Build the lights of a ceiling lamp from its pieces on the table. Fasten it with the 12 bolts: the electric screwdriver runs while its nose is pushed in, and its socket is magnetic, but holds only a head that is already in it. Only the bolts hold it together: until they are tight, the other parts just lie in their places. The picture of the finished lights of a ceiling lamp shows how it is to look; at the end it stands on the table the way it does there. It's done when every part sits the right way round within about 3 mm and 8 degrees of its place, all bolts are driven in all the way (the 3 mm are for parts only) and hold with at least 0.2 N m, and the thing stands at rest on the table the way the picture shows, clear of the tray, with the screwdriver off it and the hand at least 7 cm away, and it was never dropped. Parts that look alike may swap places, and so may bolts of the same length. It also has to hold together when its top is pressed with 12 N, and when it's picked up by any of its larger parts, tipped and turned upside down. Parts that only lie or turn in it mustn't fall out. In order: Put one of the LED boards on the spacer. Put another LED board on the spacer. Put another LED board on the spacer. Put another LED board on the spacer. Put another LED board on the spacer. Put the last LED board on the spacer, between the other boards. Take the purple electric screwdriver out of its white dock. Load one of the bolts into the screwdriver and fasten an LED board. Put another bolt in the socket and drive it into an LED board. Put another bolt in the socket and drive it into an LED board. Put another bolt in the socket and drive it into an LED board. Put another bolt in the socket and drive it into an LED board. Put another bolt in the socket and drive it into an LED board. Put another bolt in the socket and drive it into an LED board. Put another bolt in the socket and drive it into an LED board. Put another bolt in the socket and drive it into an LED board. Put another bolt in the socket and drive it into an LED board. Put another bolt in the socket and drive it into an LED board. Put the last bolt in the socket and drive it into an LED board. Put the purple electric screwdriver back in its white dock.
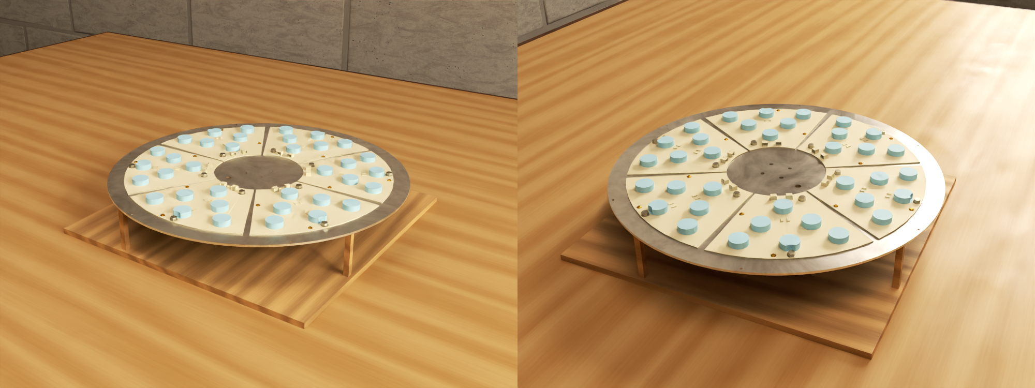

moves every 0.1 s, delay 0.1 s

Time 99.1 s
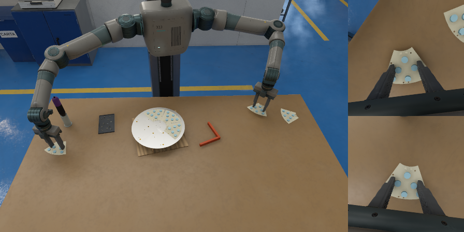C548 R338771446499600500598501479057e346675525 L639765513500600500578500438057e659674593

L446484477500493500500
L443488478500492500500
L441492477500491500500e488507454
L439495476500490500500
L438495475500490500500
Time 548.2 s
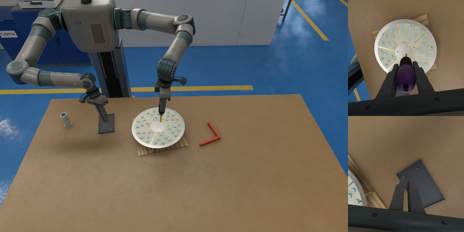C548 R403756480517597482421524556009e308679498 L490711465490599511510512401035e518639541

R485514492512537505500 L550506500493500493500
R485517492511536506500 L543511500494500494500e509507512
R486519493511535506500 L533516500
R488518495508528505500 L519517500498500498500
R492516497504517504500 L508515501
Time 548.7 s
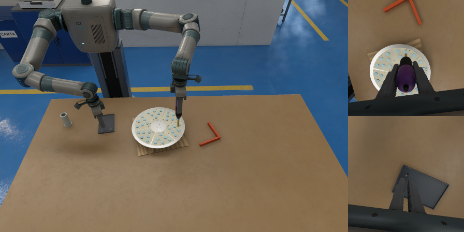C548 R397764477504600496464505593009e312684499 L511716464498600500510500401035e524642548

R496511500501507502500 L501510501
R498505501
hold
hold
hold
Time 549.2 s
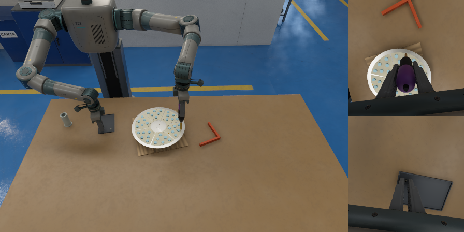C548 R395768476500600499478501598009e314687499 L513721464499600500510500401035e525644548

hold
hold
hold
hold
hold
R499499501
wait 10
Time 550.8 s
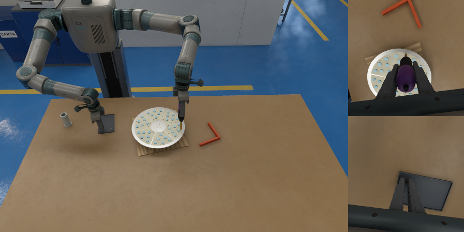C548 R395768476500600499478501598009e314687499 L513721464499600500510500401035e524644548

hold
hold
hold
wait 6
R499500501
R499502501 L498499501
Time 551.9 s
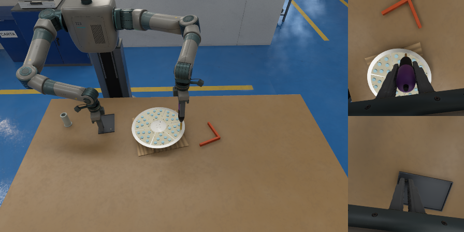C548 R395768476500600499478501598009e314687499 L513721464499600500510500401035e525644548

R499504501 L497500500
R500505501 L497501500
R500505501 L498500500
L498500501
R499501501 L499500502
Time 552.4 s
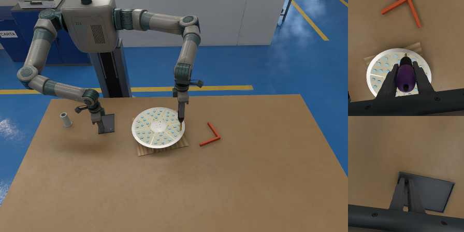C548 R396771476500600499478501598009e315688500 L513722463499600500510500401035e524645548

R499500501 L499500502
R499500501 L499500502
R499501501 L499500501
L499499501
hold
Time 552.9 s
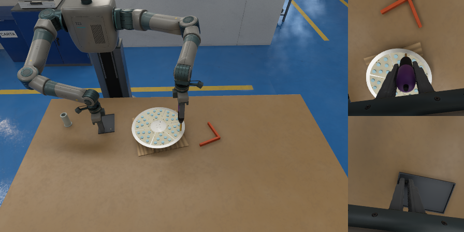C548 R396771476500600499478501598009e315689500 L513723463499600500510500401035e524645548

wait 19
R499501501500500500497
hold
hold
hold
R499501500500500500497
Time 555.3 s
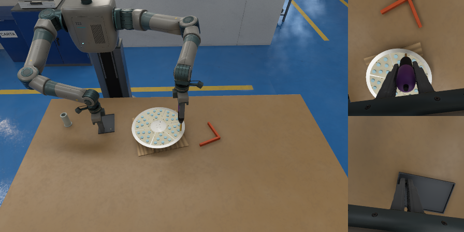C548 R396771476500600499478501598006e315689500 L513723463499600500510500401035e524645548

hold
L499499501
R499501500500500499505 L499501501
L498503500
L499504501
L499505501
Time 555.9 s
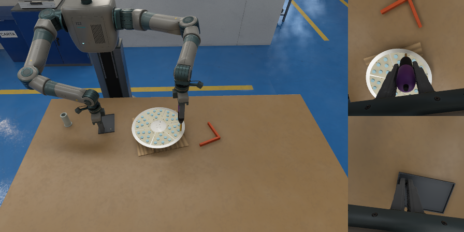C548 R396771476501600500478500597006e315689500 L513724463499600500510500401035e524646548

L499505501
R499500502
R497498506 L499504501
R495497510 L499504501
R495498510 L499504501
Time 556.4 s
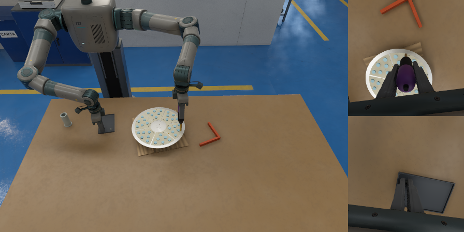C548 R395771476501600500478500598006e315689500 L513725463500600500510500401035e524646547

R497500508e499498500 L499504501
R498501505
R499500502500500500514 L500505501
R499499501500500500505 L499505501
hold
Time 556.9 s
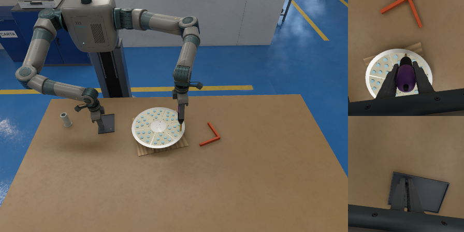C548 R394771479501600500478501598006e313688500 L513725463500600500510500401035e524646547

hold
hold
hold
L500505502
hold
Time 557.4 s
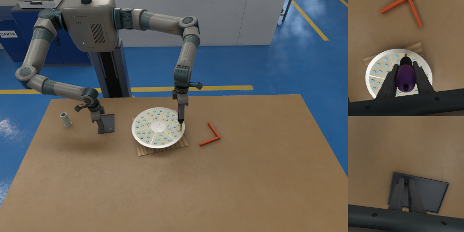C548 R394771479501600500478500598011e313688500 L513725463500600500510500401035e524646547

L499505502
hold
hold
hold
hold
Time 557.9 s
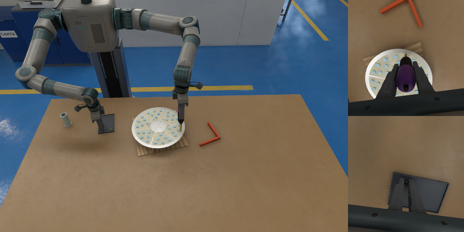C548 R394771479501600500478500598011e313688500 L513725463500600500510500401035e524646547

hold
hold
hold
hold
hold
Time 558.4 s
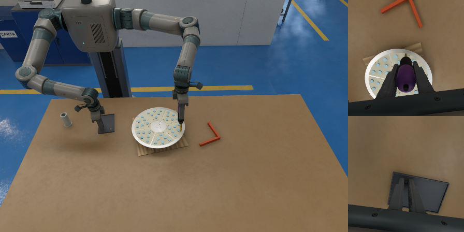C548 R394771479501600500478500598011e313688500 L513725463500600500511500401035e524646547

L499495501
L500474501
L500460501e497484500
L498464500
L496478500
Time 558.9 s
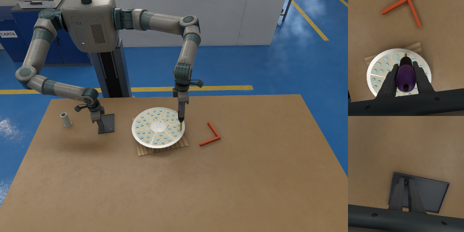C548 R394771479501600500478500598011e313688500 L513720463499600500510500401035e524644548

hold
hold
hold
hold
hold
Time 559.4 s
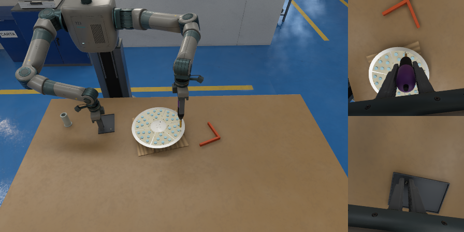C548 R394771479501600500478500598011e313688500 L512715463499600500510500401035e524641548

hold
hold
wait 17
R500499501500503500500
R503498501500510500500
R506497501499516500500
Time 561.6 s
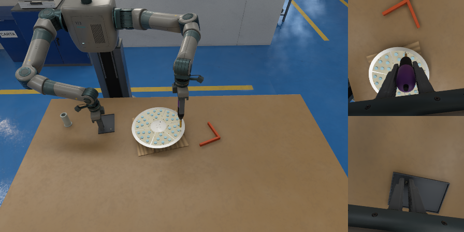C548 R394771479501600500479500598011e313688500 L512715463499600500510500401035e524641548

R507498501499518500500
R506499501500516500500
R504500501
R501500501500504500500
hold
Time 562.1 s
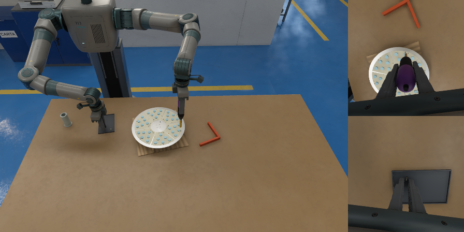C548 R397771479500600500501500600011e315690500 L513715463499600500510500401035e524641548

R499500501
R499500501
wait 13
R499500501500500500497
hold
R499500501500500500497
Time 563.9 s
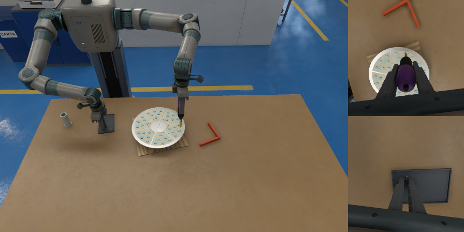C548 R397771479500600500502500600007e316690500 L512715463499600500510500401035e524641548

hold
hold
hold
R499500501500500500497
hold
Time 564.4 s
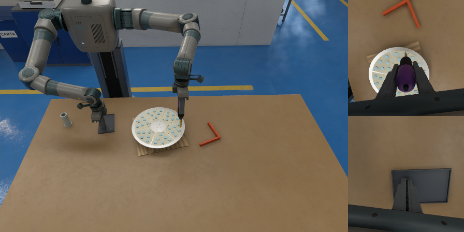C548 R397771479500600500502500600002e316690500 L512715463499600500510500401035e524641548

hold
R499500501499500500505
R499499501
R499498501
R499495501
R499492501
